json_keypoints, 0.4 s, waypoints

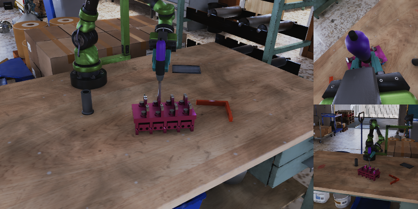R 463 91 224, 56 -47 -69, -64 -77 0, 31. Camera 1270 -463 631, -72 49 -49, 55 84 2
{"arm": {"points": [396.0, 147.2, 306.1, 479.1, 110.6, 223.6, 446.1, 71.5, 223.6]}}

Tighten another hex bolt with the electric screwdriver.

{"arm": {"points": [395.9, 146.7, 317.1, 469.0, 98.6, 234.4, 456.1, 83.3, 234.3]}}
